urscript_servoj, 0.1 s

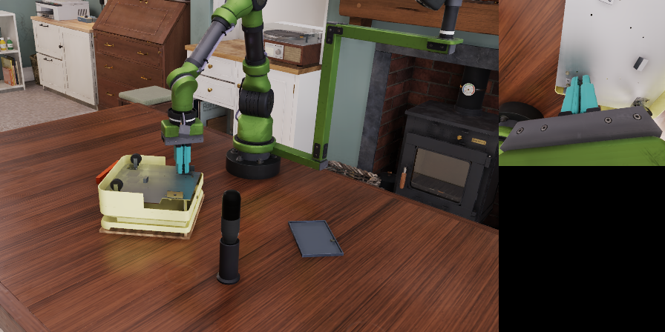R joints -21 10 -16 124 -14 57 108, 317 30 869, -2 -3 -100, 89 -46 0, 6. Camera 1057 870 1362, -70 -59 -40, -66 75 5
servoj([-0.3651, 0.1691, -0.2711, 2.1562, -0.2421, 0.9875, 1.8788])
rq_move(239)

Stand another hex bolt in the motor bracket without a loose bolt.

servoj([-0.3653, 0.1801, -0.2691, 2.1601, -0.2335, 0.9693, 1.8847])
rq_move(255)
